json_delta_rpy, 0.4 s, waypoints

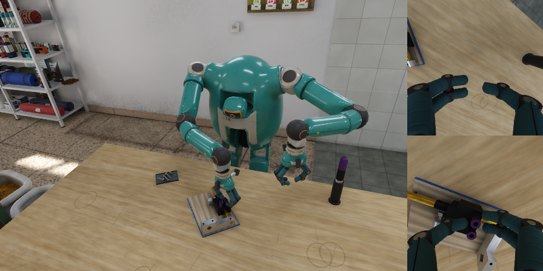R 509 65 59, 1 4 -100, 41 91 4, 22, tips 0 -20 130, 12 19 131, -12 19 131. L 439 309 173, 0 0 -100, -50 87 0, 22, tips 0 20 129, 12 -19 131, -12 -19 131. Base. Camera 1276 358 906, -77 -37 -53, -38 92 -9

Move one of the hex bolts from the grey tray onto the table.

{"right": {"position": {"x": -2.5, "y": -9.5, "z": 18.5}, "grip": 0.15, "thumb": {"thumb_x": 0.0, "thumb_y": 2.5, "thumb_z": -0.5}, "index": {"index_x": 0.0, "index_y": -0.2, "index_z": 0.1}, "middle": {"middle_x": 0.0, "middle_y": -1.5, "middle_z": -0.5}}, "left": {"position": {"x": -0.1, "y": 0.1, "z": 0.0}, "grip": 0.17, "thumb": {"thumb_x": 0.0, "thumb_y": -0.1, "thumb_z": 0.0}, "index": {"index_x": 0.0, "index_y": 0.4, "index_z": -0.1}, "middle": {"middle_x": 0.0, "middle_y": -0.1, "middle_z": -0.1}}, "base": {"forward": 0.1, "left": -0.1, "turn_left": 0.0}}
